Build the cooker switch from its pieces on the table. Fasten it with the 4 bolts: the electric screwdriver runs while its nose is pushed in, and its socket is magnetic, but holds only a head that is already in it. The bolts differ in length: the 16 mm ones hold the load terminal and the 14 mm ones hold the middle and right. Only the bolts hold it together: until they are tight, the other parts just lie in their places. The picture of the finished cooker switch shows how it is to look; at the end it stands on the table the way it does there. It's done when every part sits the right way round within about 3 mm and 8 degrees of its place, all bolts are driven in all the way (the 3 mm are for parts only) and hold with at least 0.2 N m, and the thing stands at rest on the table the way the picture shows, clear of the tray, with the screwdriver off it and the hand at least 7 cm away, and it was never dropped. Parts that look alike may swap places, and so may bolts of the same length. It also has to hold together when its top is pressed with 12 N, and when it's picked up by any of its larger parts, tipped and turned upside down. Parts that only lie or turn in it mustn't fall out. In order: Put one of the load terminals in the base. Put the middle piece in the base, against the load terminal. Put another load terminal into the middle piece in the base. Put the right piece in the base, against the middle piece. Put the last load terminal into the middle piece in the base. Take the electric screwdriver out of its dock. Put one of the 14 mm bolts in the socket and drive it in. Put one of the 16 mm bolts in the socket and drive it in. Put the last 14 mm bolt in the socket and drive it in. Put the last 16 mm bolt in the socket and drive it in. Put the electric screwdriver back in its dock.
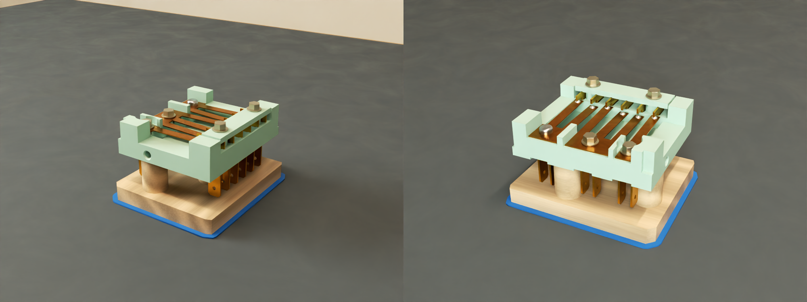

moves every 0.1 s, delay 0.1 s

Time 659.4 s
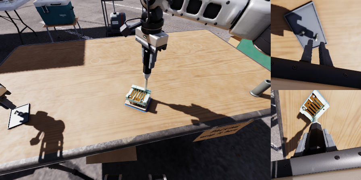C549 R513569345500600499444501583034e573521306 L357614323501600499400501510017e376546256 E500549

hold
R500503500
R500504500
hold
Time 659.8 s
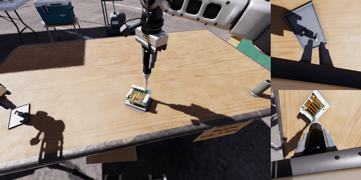C549 R513569345500600499444501583034e573521306 L357614323501600499400501510017e376546256 E500549

hold
R499504499
hold
hold
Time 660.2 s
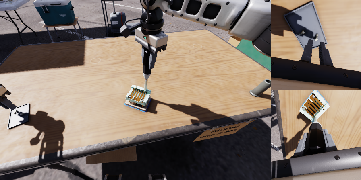C549 R513569345500600499444501583034e573522306 L357614323501600499400501510017e376546256 E500549

R500504500
hold
hold
hold
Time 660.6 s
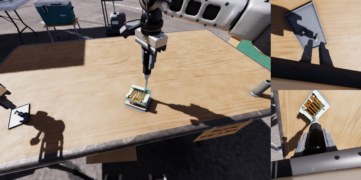C549 R513570345501600499444501583034e573522306 L357614323501600499400501510017e376546256 E500549

hold
hold
R500504500
hold
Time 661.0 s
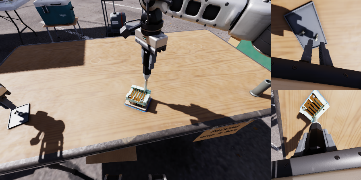C549 R513570345501600499444501583034e573522306 L357614323501600499400501510017e376546256 E500549

hold
hold
R500503499
hold
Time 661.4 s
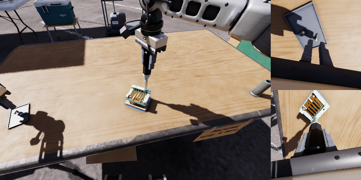C549 R513570345501600499444501583034e573522306 L357614323501600499400501510017e376546256 E500549

R500504500
hold
hold
hold
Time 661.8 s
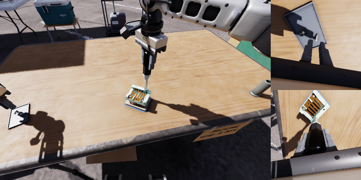C549 R513570345501600499444501583034e573522306 L357614323501600499400501510017e376546255 E500549

R500504500
hold
hold
hold
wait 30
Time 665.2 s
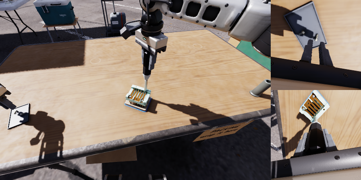C549 R513570345500600499444501583034e573522306 L357614323501600499400501510017e376546256 E500549

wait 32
L500501500
L499506501
L499511501500501500500
L499516501500502501500
L499518501
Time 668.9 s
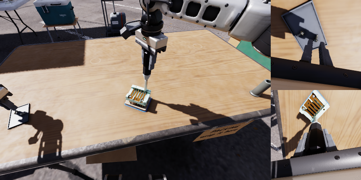C549 R513570345500600499444501583034e573522306 L356617323501600499401501511017e377547256 E500549

L500514500501501500500
L501508500
hold
hold
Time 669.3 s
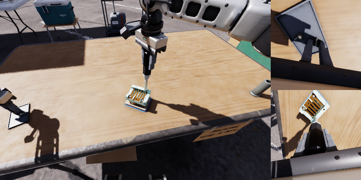C549 R513570345500600499444501583034e573522306 L356622323500600500401500512017e377549257 E500549

L500501500499500500497
hold
L500500500500500500497
L500499500500500500497
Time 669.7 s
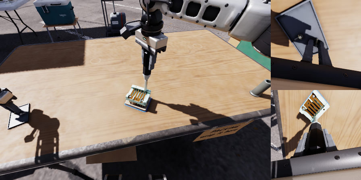C549 R513570345500600499444501583034e573522306 L356623323500600499401500512012e378550257 E500549

L500500500500500500497
hold
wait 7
R500502500 L500498501
R500500500 L500496502
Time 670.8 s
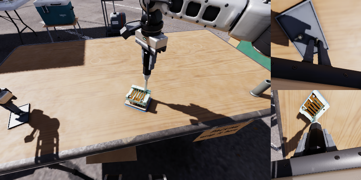C549 R513570345500600499444501583034e573522306 L356622323500600499401500512011e378550257 E500549

R500494500 L501494502500503500500e498494500
R500488500 L504492501500508500500
R500478499 L506494500500513500500
R500468499 L507498500500517500500
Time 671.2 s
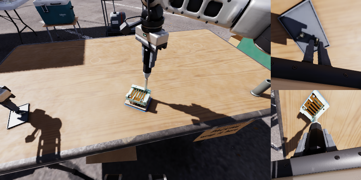C549 R513567345500600499444501583034e573521306 L358619323500600499402500520011e377547256 E500549

R500471499 L506503500500514500500
R499478500 L505507500500509500500
R499488499 L503507500
R500495499 L501505501
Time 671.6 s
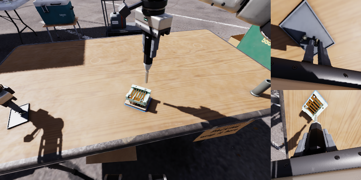C549 R513556345500600499444501583034e572515305 L360621324500600499407500537011e377547256 E500549

hold
L500501500500500500506
hold
hold
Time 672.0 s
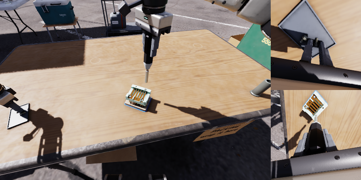C549 R513556344500600499444501583034e572515305 L360622324500600499407500537017e377548257 E500549

hold
L499500500
L499496500
L499490500500500500497
L498485496
L497484491
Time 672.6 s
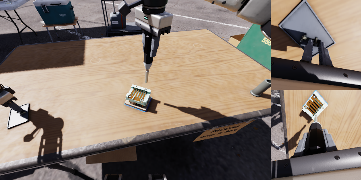C549 R513556344500600499444501583034e572515305 L360620324500600499407500537014e377547256 E500549

L497487489
L497491491
L498495494
L499498498500500500503
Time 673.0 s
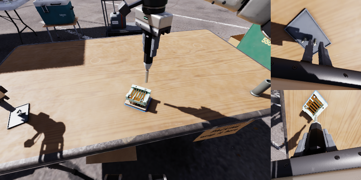C549 R513556345500600499444501583034e572515305 L358614320500600499407500537014e375543252 E500549

hold
L500500500500500500497
hold
hold
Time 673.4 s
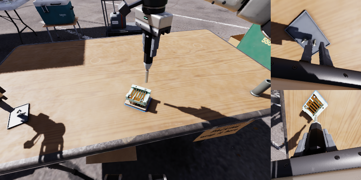C549 R513556344500600499444501583034e572515305 L358614320500600499407500537015e374543251 E500549

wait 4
L500500500500500500503
hold
L500500500500500500497
hold
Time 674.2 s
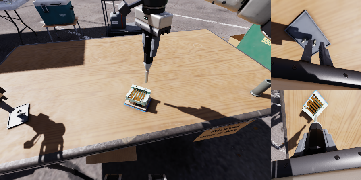C549 R513556345500600499444501583034e572515305 L358614319500600499407500537017e374543251 E500549

hold
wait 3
L500500500500500500503
hold
L500500500500500500497
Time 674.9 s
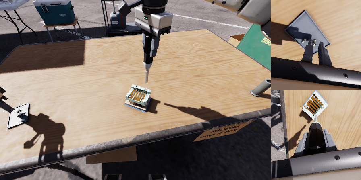C549 R513556345500600499444501583034e572515305 L358614320500600499407500537017e374543251 E500549

hold
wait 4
L500500499500500500503
hold
hold
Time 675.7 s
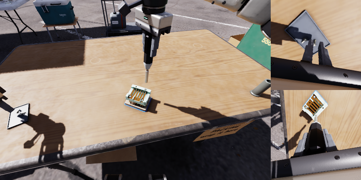C549 R513556344500600499444501583034e572515305 L358614320500600499407500537016e374543251 E500549

L500500500500500500497
hold
hold
hold
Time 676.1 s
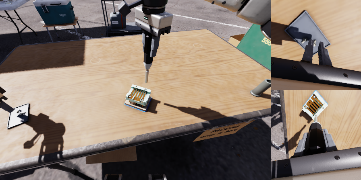C549 R513556345500600499444501583034e572515305 L358614319500600499407500537014e374543251 E500549

hold
hold
L500500500500500500503
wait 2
L500500500500500500497
L500500500500500500496
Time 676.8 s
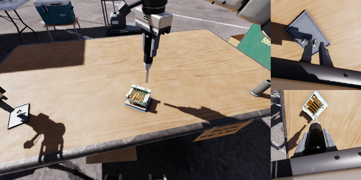C549 R513556345500600499444501583034e572515305 L358614319500600499407500537017e374543251 E500549

L500503500
L500509500501500500500
L500515501
L501517502
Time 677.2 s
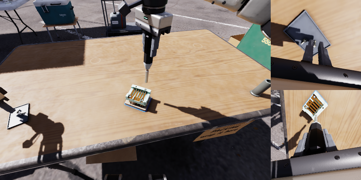C549 R513556345500600499444501583034e572515305 L358616320500600500407500537013e374544252 E500549

L501515501500500499500
L500510500
L499505499
hold
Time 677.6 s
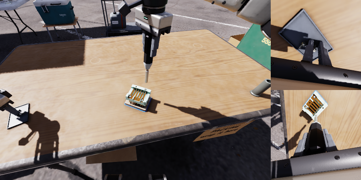C549 R513556344500600499444501583034e572515305 L358622320501600500407501537013e376546253 E500549

hold
L500500500500500500487
hold
hold
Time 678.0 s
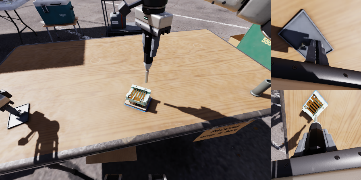C549 R513556345500600499444501583034e572515305 L358622320500600500407501537004e376547253 E500549

hold
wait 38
R499498499
R495497497 L500497500
R490496493 L500493500
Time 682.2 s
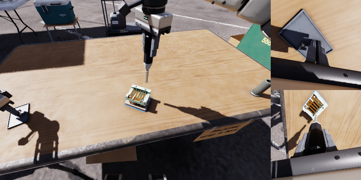C549 R513556344500600499444501583034e572515305 L358622320500600500407501537004e376547253 E500549

R481495485 L500486499
R472493478 L502480498500501499500
R464490472 L510478498501503496500
R460488469 L521480499501506493500
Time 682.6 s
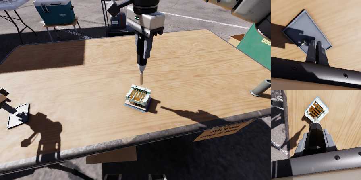C549 R505554339500600499444501583034e568514306 L358617320501600500407501538004e375544252 E500549

R457487468 L535486498501510489500
R456487468 L547492496502513485500
R456487468 L553495495504515482500
R459488469 L555495496505516481500
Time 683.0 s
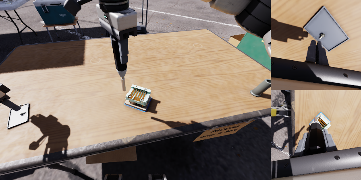C549 R487549325501600499444501583034e555510306 L372610319516599501414513550004e373541248 E500549

R466492473 L556496496506515481500
R474497479 L556497496507515481500
R484501487 L557495496508515481500
R493503494 L558493498509514481500e501502500
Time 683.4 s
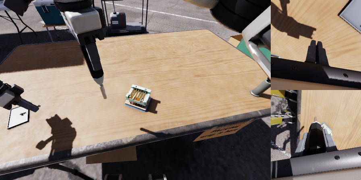C549 R472546314501600499444501583034e542507304 L396609317542591502434529570004e373541246 E500549

R498503499 L556493498510513481500
R500501500 L554494496511513481500
L555494494512512481500
L558492494513511481500
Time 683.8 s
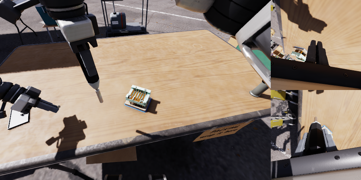C549 R470549312500600499444501583034e540508304 L420607315566575503459533585004e373544246 E500549

L557491496514510481500
L555491497514509482500
L554491496515508482500e508521504
L553492494515507482500
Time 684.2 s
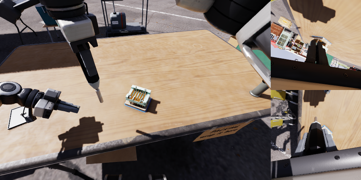C549 R470549312500600499444501583034e540508304 L445603314585553504481522596004e375551247 E500549

L548493495514505484500
L541493497512504486500
L529494498509503490500
L518497498506501494500
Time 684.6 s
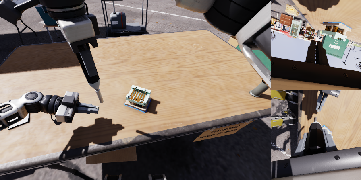C549 R470549312500600499444501583034e540508304 L466600312595530505493505600004e381562248 E500549

L509499499503500497500
hold
hold
hold
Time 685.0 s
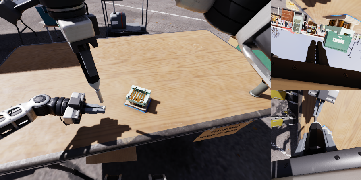C549 R470549312500600499444501583034e540508304 L471599311597524506494500600004e383566248 E500549

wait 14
R500500500
R500504500
R500509500
R500514500
R500515500
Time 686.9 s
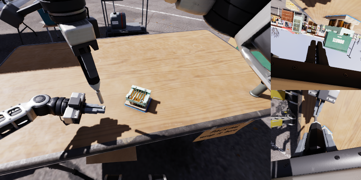C549 R470551312500600499444501583034e540509304 L471599311597524506494500600004e383566248 E500549

R500511500
R500505500
hold
R500500500
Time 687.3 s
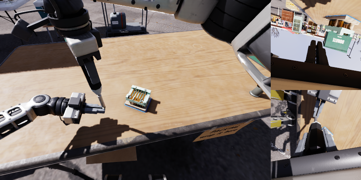C549 R470556312500600499444501583034e541512305 L471599311597524506494500600004e383566248 E500549

hold
hold
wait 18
R500500499
hold
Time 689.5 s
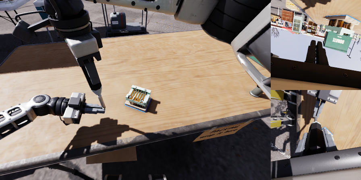C549 R470556312500600499444501583034e541512305 L471599311597524506494500600004e383566248 E500549

R500501500
R501502500
R501502500
R500502500
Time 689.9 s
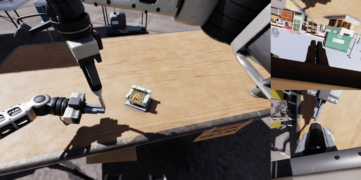C549 R470558312500600499444501583034e541512305 L471599311597524506494500600004e383566248 E500549

R500502500 L500499500
R500503500
R500503500
R500504500
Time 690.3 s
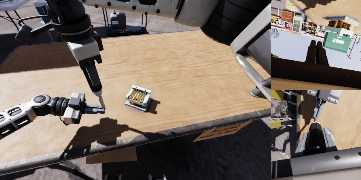C549 R470558312500600499444501583034e541513305 L470600311597525506494500600004e383566248 E500549

R500504500
hold
hold
L501497500500500499500
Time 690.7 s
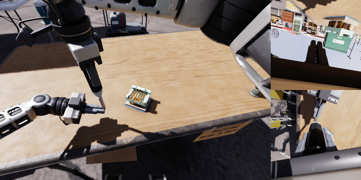C549 R470559312501600499444501583033e541513305 L470600311597525506494500600004e383566248 E500549

R500500500
R500498499
R500497499
hold
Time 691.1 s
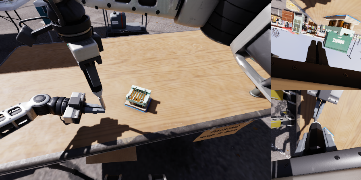C549 R470558312501600499444501583034e541513305 L471599311597524505494500600003e383566248 E500549

hold
hold
hold
hold
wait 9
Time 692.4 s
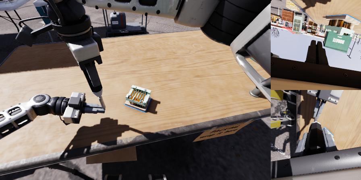C549 R470558312500600499444501583034e541513305 L471599311597524506494500600003e383566248 E500549

hold
hold
hold
hold
hold
